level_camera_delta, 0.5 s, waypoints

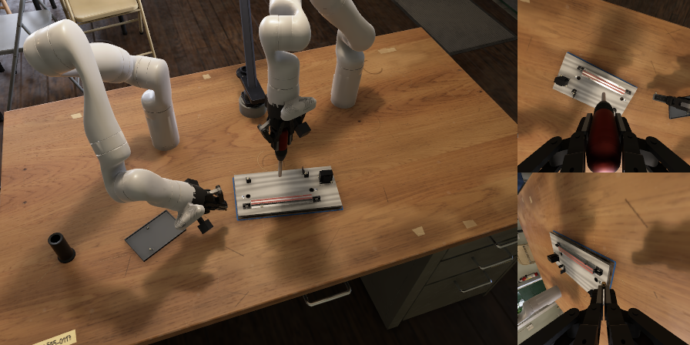R -110 1010 714, 56 74 36, -74 65 -19, 2. L 58 837 798, 2 100 -2, -83 0 -55, 32. Camera 1109, 0 77 63, 100 0 0

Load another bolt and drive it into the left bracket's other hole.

R545500520471456457498 L500499500500500500468
